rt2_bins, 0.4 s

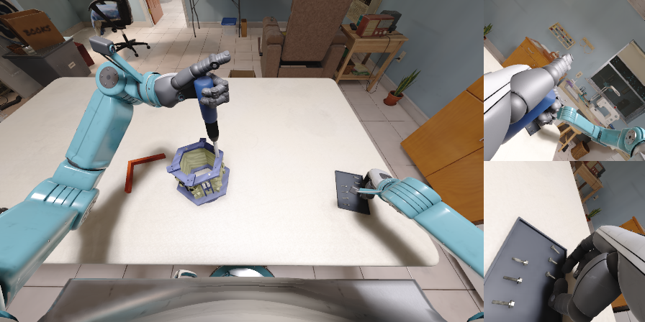R 405 -418 11, 4 -10 -99, 86 -51 8, 4, tips 17 34 106, 18 61 108, 6 44 74. L 402 40 354, -78 -63 0, -63 78 3, 0, tips 67 -94 80, 22 -46 81, 5 -42 78. Base. Head 0 55. Camera 167 0 525, 57 0 -82, 0 -100 0

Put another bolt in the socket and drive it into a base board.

0 128 128 128 128 128 128 245 128 128 128 128 128 128 128 128 128 128 128 123 128 128 128 255 128 128 128 128 128 127 128 129 127 128 128 128 128 128
